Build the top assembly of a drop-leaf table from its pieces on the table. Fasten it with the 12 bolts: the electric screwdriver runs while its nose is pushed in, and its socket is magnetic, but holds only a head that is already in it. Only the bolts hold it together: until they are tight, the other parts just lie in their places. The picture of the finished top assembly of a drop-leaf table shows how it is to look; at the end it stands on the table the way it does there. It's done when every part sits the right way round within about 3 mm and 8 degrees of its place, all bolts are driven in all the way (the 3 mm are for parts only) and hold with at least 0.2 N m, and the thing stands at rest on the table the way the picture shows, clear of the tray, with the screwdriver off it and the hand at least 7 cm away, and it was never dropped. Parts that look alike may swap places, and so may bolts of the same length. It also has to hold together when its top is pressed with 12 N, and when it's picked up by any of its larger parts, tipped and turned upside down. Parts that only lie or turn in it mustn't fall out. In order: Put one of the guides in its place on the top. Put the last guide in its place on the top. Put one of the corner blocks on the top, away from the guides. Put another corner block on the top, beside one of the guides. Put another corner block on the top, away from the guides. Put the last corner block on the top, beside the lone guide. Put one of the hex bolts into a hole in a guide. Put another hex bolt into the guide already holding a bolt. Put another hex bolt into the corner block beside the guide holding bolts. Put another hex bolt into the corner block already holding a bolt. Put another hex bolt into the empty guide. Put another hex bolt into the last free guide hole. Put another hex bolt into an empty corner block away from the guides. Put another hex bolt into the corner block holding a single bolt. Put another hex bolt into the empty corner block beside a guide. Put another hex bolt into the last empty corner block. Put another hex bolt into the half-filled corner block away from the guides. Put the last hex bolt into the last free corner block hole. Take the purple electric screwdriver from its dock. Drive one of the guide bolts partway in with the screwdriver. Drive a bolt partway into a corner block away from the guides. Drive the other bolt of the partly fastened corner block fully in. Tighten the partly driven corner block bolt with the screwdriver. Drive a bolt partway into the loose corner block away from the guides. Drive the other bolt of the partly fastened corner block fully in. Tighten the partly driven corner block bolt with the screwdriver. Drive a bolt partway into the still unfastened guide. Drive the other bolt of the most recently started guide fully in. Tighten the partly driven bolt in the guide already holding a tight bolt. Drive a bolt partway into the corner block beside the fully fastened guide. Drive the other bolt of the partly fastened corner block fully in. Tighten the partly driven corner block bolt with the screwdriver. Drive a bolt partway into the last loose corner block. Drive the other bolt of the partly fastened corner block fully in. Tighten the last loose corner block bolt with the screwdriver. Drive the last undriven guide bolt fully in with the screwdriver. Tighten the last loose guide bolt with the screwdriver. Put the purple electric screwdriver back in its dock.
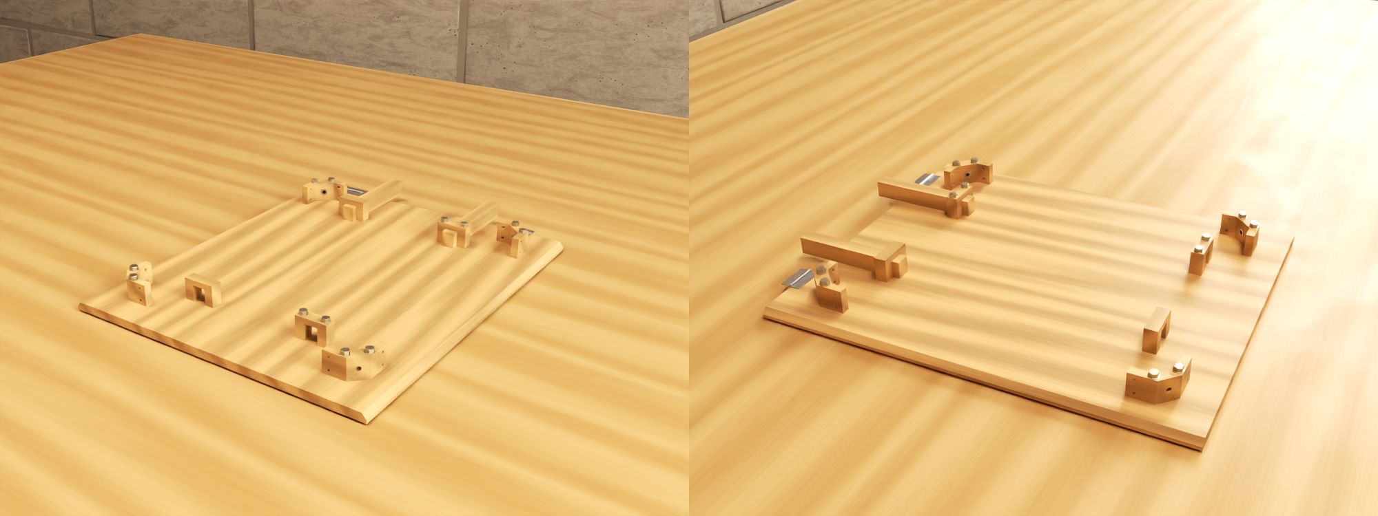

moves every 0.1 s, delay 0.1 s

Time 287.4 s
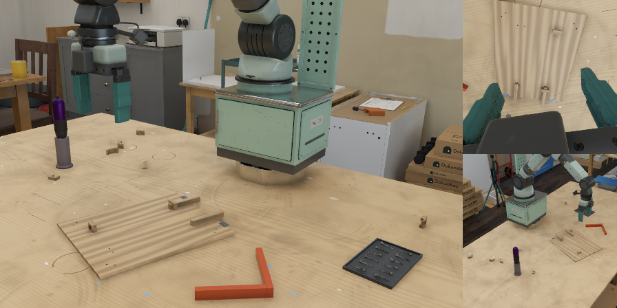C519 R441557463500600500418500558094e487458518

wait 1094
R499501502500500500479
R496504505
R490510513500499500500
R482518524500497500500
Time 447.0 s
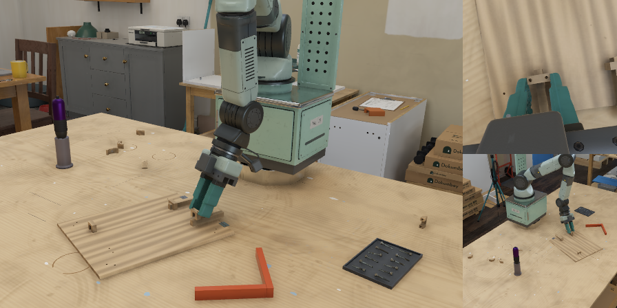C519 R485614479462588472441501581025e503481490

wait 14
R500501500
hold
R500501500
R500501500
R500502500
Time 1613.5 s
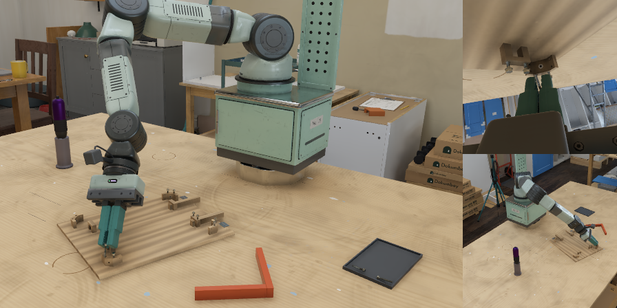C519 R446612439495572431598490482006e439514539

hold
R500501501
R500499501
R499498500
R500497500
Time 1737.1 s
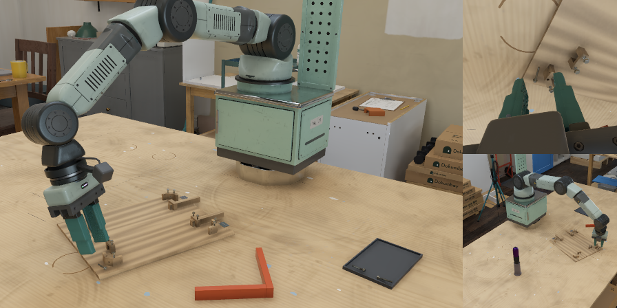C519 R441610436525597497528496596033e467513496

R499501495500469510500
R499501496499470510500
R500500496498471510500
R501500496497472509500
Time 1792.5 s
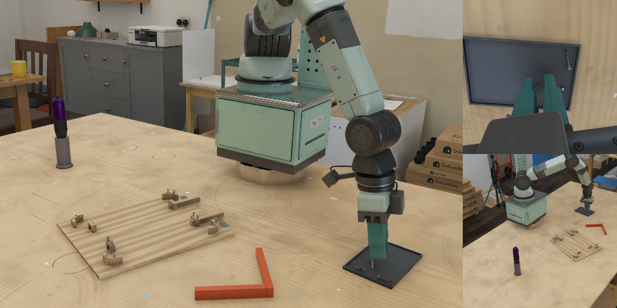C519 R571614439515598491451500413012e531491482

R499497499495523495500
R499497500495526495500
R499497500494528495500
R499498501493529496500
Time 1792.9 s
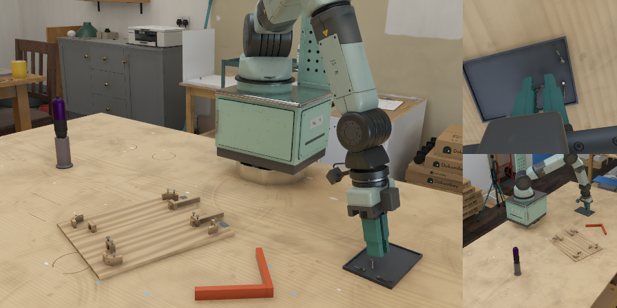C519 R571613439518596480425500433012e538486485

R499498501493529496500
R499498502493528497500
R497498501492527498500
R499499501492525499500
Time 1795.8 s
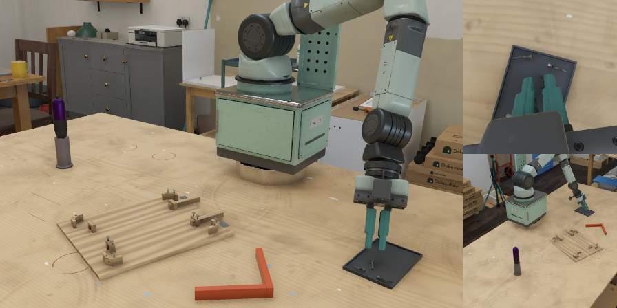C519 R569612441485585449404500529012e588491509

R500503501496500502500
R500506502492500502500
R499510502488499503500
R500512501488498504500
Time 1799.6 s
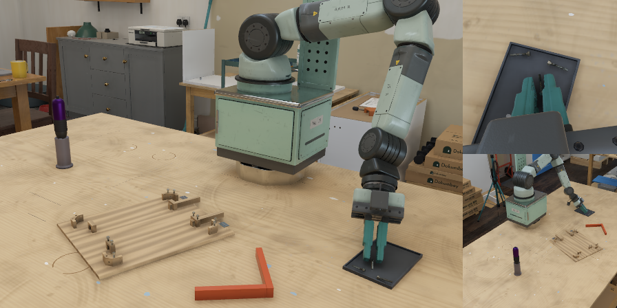C519 R569619441481574435404500528012e599504515

R500501500500500500488
hold
hold
hold
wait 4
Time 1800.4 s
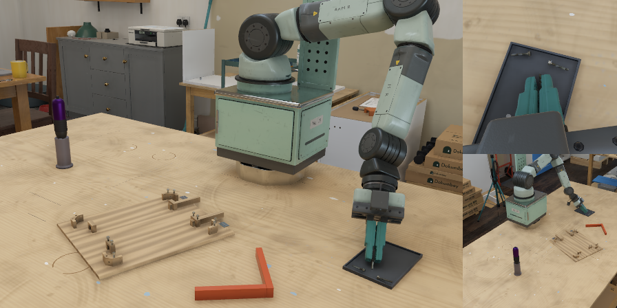C519 R570619441481574435404500528006e599505515

hold
Re488491487
hold
R499501500501500500500
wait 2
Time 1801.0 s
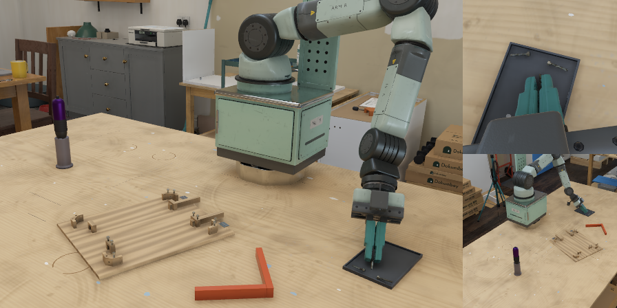C519 R569619441481574435404499528006e596502512

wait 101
R500499501
R500493501
R498484500
R489473502501502499500
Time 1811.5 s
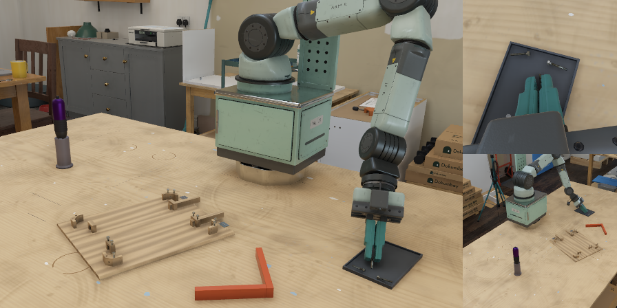C519 R569618441481574436404499527006e596501512

R479466504503505499500
R467468506507509498500
R459476508510512496500
R453482509512514495500
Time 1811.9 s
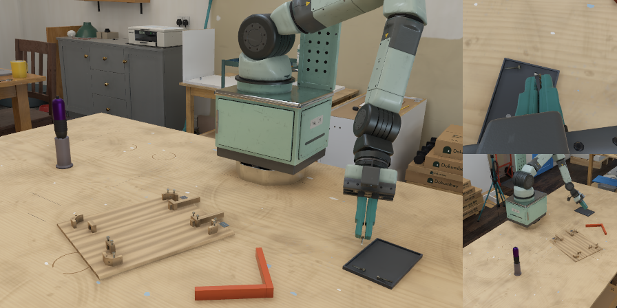C519 R562606443479577440406500534006e589488512

R452486510512515494500
R448488511513516493500
R448491511513516492500
R447494511512516491500
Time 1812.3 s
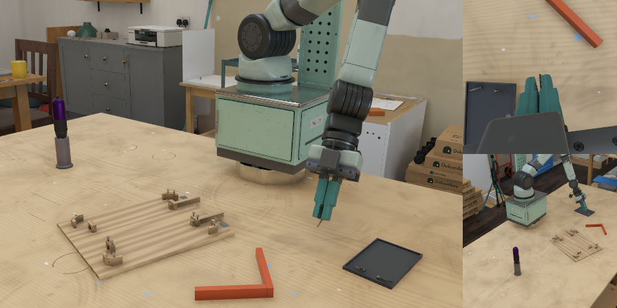C519 R542599447475588459415500553006e571475505

R445495510512516491500
R445496510511516490500
R447497510511516489500
R448499511510516489500
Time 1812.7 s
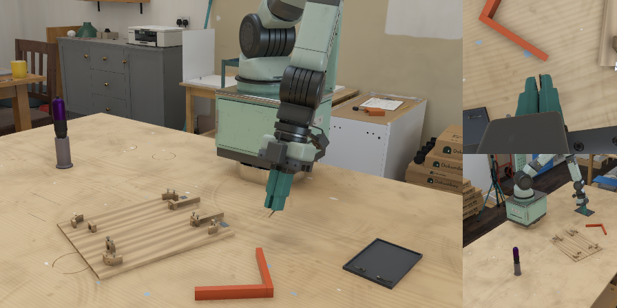C519 R519597452481596480429500571006e548469498

R448499510509516489500
R448500510508515489500
R447500510507515488500
R447499511506515488500
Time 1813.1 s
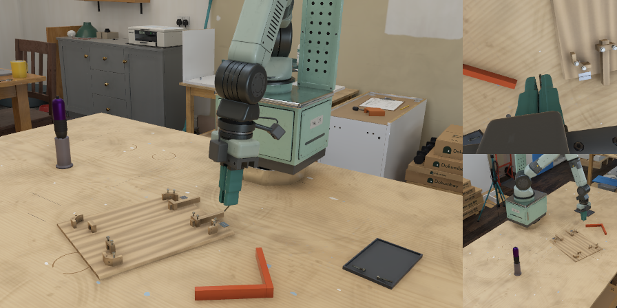C519 R498597456494600496447500585006e526469495

R448499511506515487500
R449499511505515487500
R448500511504515487500
R449500511503514487500
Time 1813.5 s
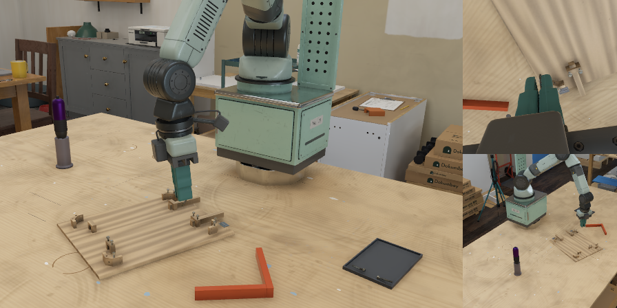C519 R476596461512599504467501594006e504473494

R448501511503515487500
R447501511502515487500
R449502511501515487500
R449503512501515487500
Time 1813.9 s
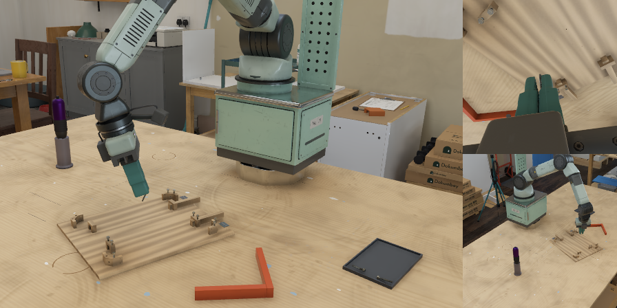C519 R455596466531595503487501599006e484483497

R449505513500514487500
R450506513499514487500
R448507513498515486500
R450510511497515487500
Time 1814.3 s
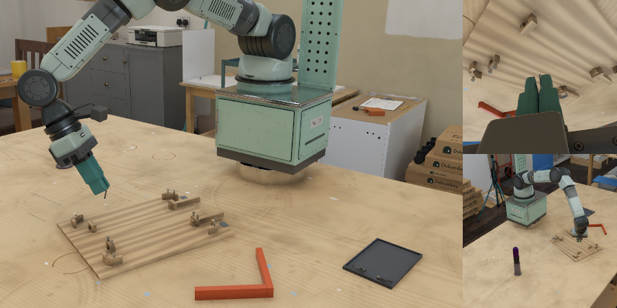C519 R434598471548587495508501600006e464498504

R453513511497514488500
R464515508497511490500
R473516506497509492500
R484514503498506495500
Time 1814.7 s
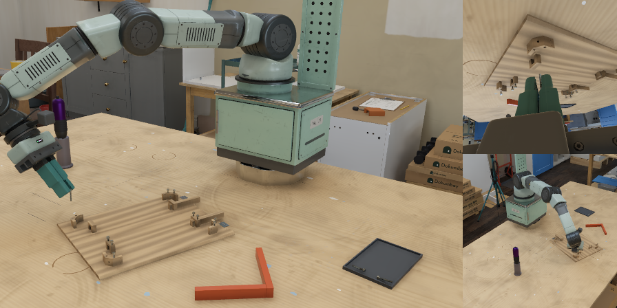C519 R415602476561578482527501596006e448523517

R492511502499504497500
R497507500
hold
hold
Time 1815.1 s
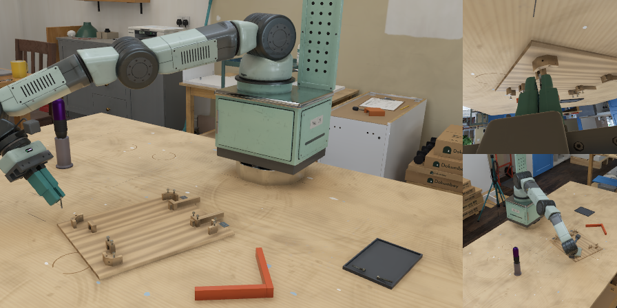C519 R411607477563574477533502594006e445541525

hold
hold
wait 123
R502500499
R506500497499499500500
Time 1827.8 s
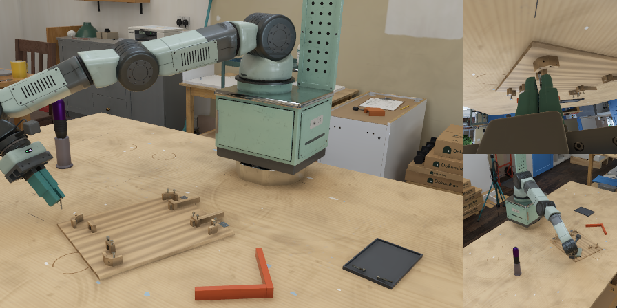C519 R411607477563574477533502594006e445541525

R512501496499498501500
R516505495499498501500
R515507495499498501500
R508508497
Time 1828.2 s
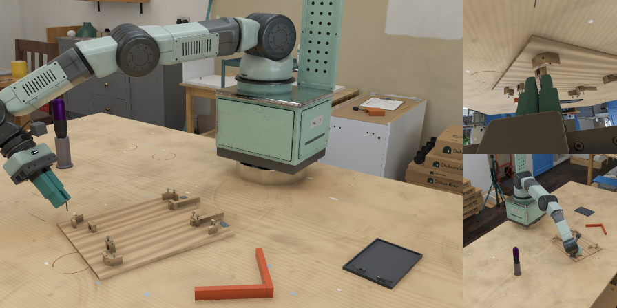C519 R415608475563574477531503595006e446531520

R502506499
R500505500
hold
hold
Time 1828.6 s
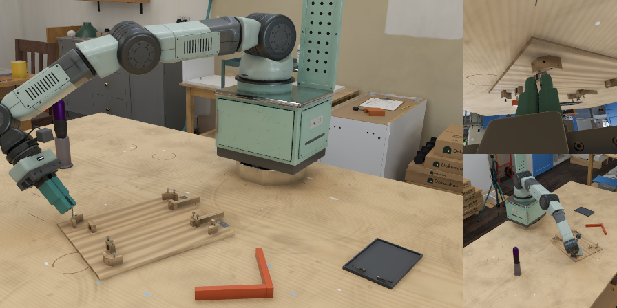C519 R417611475563574477530504595006e447531519

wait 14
R499500500500500499500
R499500500501500498500
R500500501
hold
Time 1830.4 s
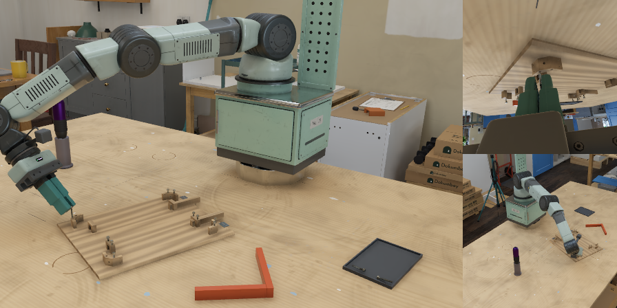C519 R417611475564573477530503595006e446534520

hold
hold
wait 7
R500500499500499500500
R500500499500497501500
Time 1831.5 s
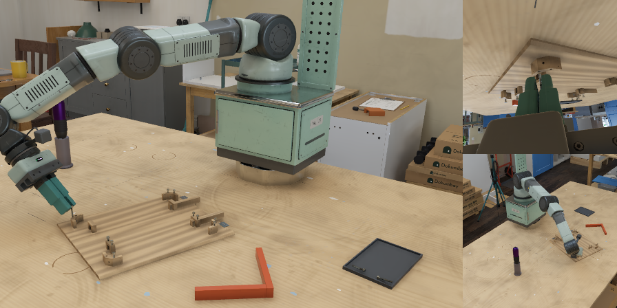C519 R417611475564573478530503595006e446534520

R500500499500497502500
hold
hold
hold
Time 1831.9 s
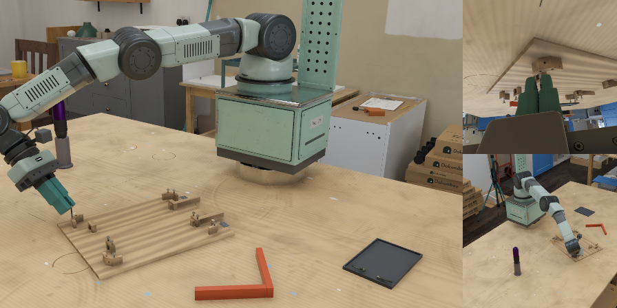C519 R417611474564574479527503596006e447534519

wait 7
R500500501499500499500
R500500501498500498500
hold
hold
R500500500
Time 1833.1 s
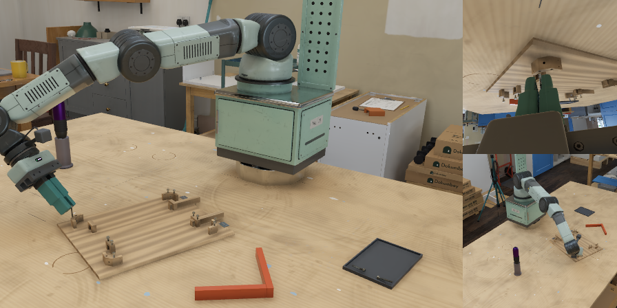C519 R417611475565573478527504596006e446536520

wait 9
R500501500
R500502500
R500503500
R500502500
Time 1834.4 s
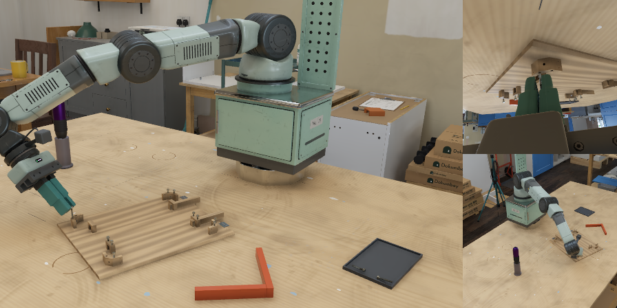C519 R417611475565573478527504596006e446536520

R500502500
R500502500
R500503500
R500503500
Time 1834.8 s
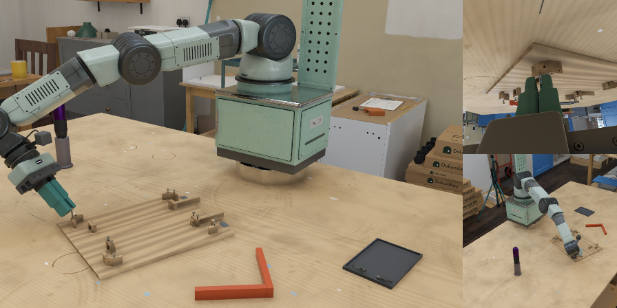C519 R417612475565573478527504596006e446537520

R500503500
R500502500
R500502500
R500502500
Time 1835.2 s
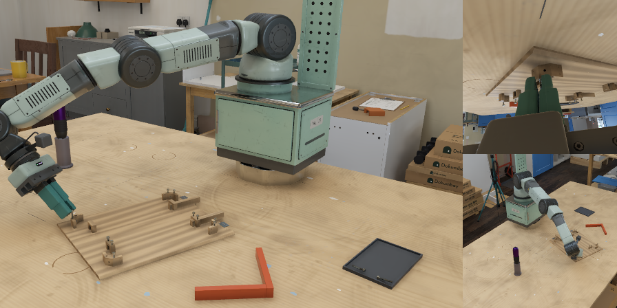C519 R417613475565573478527504596006e446539521

R500502500
R500502500
hold
hold
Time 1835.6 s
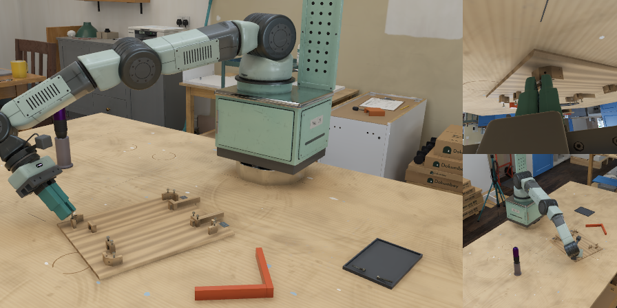C519 R417614475565573478527504596006e446540521

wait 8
Re498500504
R500500500500501500500
R500500500500502501500
R500501500501502501500
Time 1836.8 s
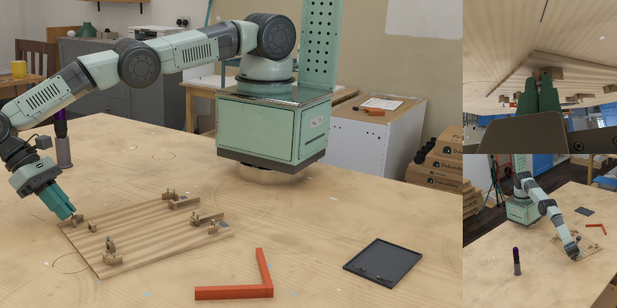C519 R417614475565573478528504596006e446539522

R500501500501502501500
hold
R499501500500501501514
R499501500500500500504
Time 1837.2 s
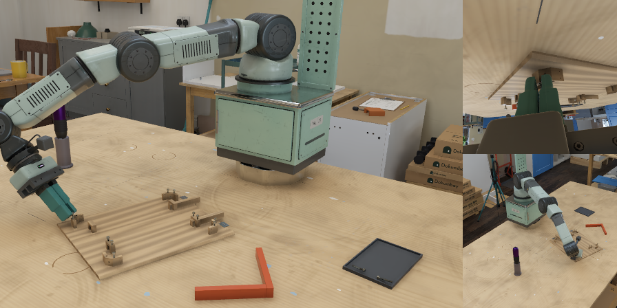C519 R417615475564574477530504595006e446536521

R500500500500500500500
hold
hold
hold
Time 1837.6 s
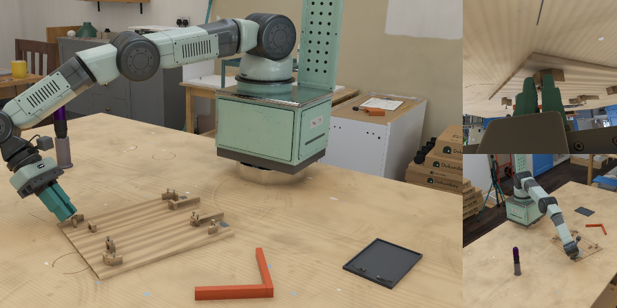C519 R417615475563574477531504595010e446536521

hold
hold
hold
hold
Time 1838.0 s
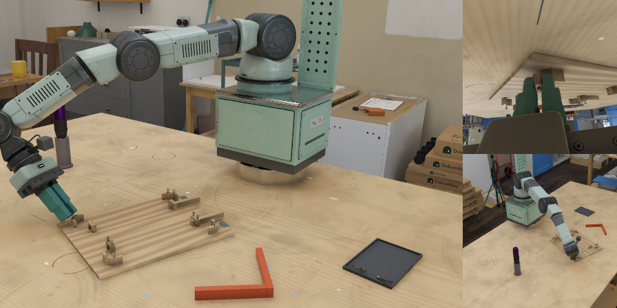C519 R417615475563574477531504595010e446536521

hold
hold
hold
hold
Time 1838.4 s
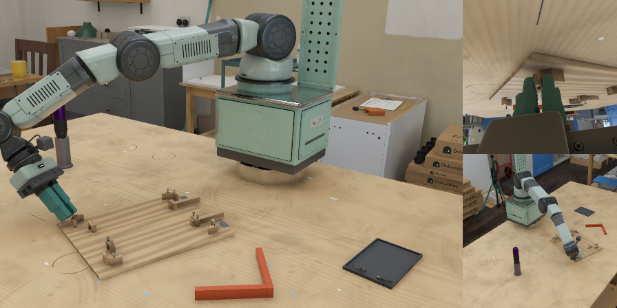C519 R417615475563574477531504595010e446536521

hold
hold
hold
hold
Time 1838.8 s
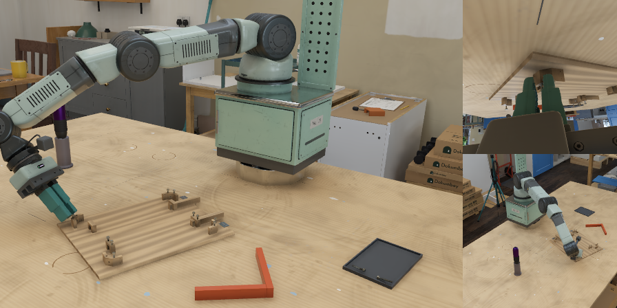C519 R417615475563574477531504595010e446536521

hold
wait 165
R500498500
R500492500
R504487499
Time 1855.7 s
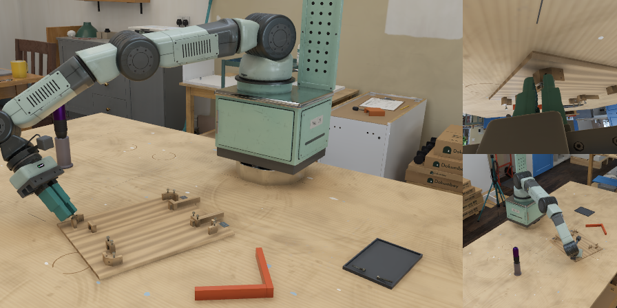C519 R417614475563574477531504595010e446535521

R516482495501500502500
R527481492501501503500
R538483490502502507500
R544488490504502509500
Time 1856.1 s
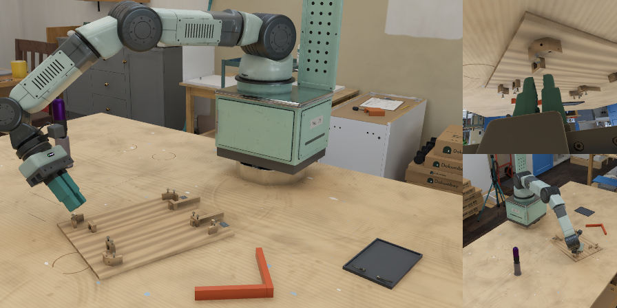C519 R425607473561576477532504595010e448519518

R550490488505502511500
R551494489505503512500
R551495489505503513500
R551496489505503512500e545461480
